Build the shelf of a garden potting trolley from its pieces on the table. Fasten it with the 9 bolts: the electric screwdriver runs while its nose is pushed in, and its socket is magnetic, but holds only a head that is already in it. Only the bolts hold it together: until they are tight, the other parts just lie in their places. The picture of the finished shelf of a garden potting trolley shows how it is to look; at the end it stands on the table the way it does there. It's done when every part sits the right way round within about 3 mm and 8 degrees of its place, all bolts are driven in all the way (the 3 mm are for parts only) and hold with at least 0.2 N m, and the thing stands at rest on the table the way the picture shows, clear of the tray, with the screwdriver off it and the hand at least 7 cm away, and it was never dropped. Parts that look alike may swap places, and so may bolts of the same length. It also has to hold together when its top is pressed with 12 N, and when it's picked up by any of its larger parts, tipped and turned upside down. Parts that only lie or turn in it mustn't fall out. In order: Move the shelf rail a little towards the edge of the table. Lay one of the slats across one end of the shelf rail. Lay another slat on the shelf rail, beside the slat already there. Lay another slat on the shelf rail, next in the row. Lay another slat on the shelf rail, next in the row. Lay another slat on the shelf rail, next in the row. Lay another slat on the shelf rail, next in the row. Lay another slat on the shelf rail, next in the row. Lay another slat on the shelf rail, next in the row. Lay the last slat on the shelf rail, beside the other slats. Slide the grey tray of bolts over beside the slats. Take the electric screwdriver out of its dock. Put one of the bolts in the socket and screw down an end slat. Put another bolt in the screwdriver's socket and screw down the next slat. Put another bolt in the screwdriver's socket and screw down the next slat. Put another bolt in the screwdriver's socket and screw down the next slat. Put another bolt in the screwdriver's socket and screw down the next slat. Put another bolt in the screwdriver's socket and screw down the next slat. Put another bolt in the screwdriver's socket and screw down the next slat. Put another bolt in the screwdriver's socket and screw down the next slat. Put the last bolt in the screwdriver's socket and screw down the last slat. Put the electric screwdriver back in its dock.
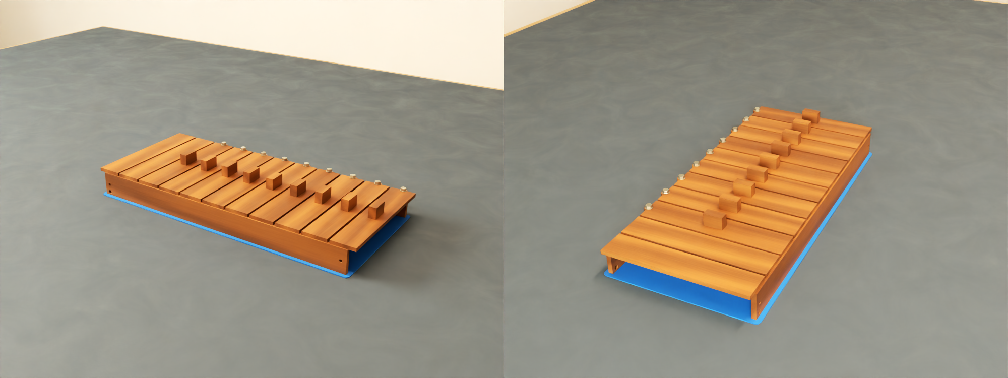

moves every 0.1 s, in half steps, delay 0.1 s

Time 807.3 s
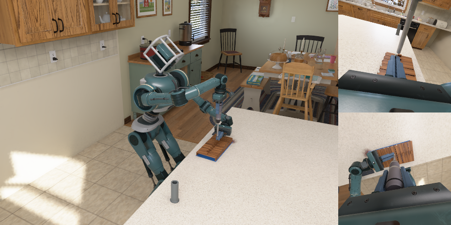C523 R577678666500600500445500417033e513638630 L578724667453520414412501548002e572714782

R503506497 L500498500
R500504500
hold
R500500502
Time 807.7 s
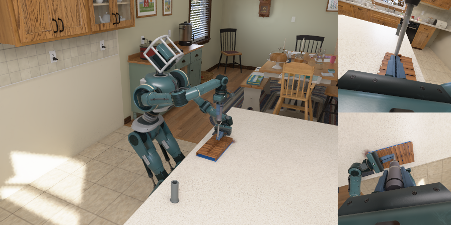C523 R577679666500600500445500417033e514639630 L578724666453520414412501548002e572714782

hold
R498500502
R498500500
R500500498
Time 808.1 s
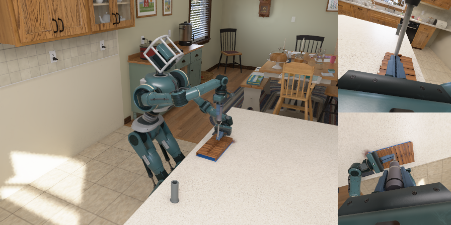C523 R577679666500600499445499417033e514639630 L578724667453520414412501548002e572714782

hold
R502500500
hold
hold
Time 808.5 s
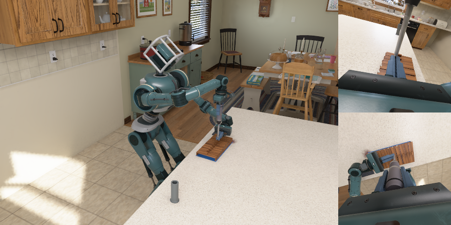C523 R578680666500600500445500417033e514639630 L578724667453520414412501548002e572714782

R500500500500526500500
R498500502500568500500
R498502502500596500500e494486499
R498502502500604500500
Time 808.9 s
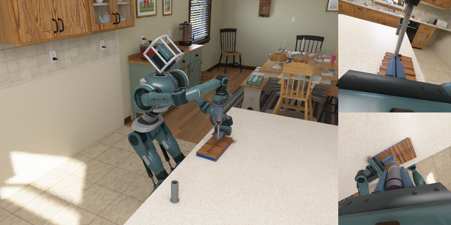C523 R578680666500600500422499438033e514639630 L578724667453520414412501548001e572713782

R500500500502606500500
R500500500502604500500
R498500500500584500500
R498502500500552500500
